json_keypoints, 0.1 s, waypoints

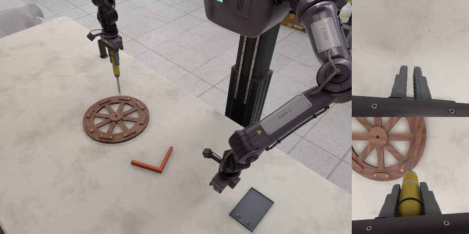R 360 -435 982, 6 5 -100, -8 -100 -6, 29. L 453 266 836, -1 -23 -97, -100 -9 3, 9. Base. Camera 950 569 1739, -50 -51 -70, -71 70 -1
{"right": {"points": [352.7, -441.3, 1101.8, 361.7, -410.1, 983.7, 358.0, -459.3, 980.8]}, "left": {"points": [454.8, 293.9, 952.8, 438.8, 264.7, 836.6, 467.9, 267.3, 835.6]}, "base": [0.0, 0.0, 0.000]}

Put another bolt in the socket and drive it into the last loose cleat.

{"right": {"points": [353.5, -442.1, 1103.2, 361.4, -425.5, 984.2, 359.9, -445.5, 983.0]}, "left": {"points": [452.5, 366.4, 925.4, 437.7, 361.3, 805.5, 466.9, 366.4, 805.3]}, "base": [-0.3, -0.6, 0.000]}
